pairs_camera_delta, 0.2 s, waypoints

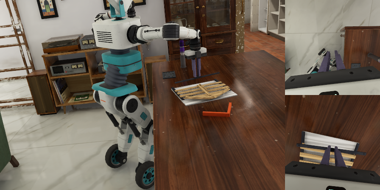R 349 -130 1762, 13 91 38, 96 -22 19, 17. L -65 -475 2266, 12 92 37, 99 -16 5, 20. Base. Camera 663, -13 -92 -37

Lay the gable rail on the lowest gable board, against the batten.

R: position x=-4 y=+16 z=-14 rotation rx=+0.3 ry=+3.2 rz=+1.5 grip=-16 | L: position x=+0 y=+0 z=+0 | base forward=+0 left=+0 turn_left=+0.0
